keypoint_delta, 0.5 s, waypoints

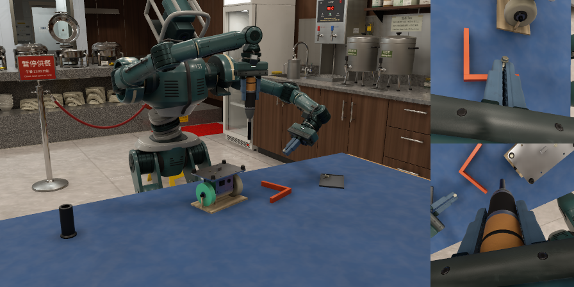R 122 216 1454, 0 100 0, -97 0 -26, 37. L 272 439 1526, -69 61 -39, -57 -12 81, 3. Base. Camera 590, 0 26 97, 100 1 0

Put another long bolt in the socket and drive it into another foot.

R500499500494500498505500501 L415516463463422484465419474 B500500500
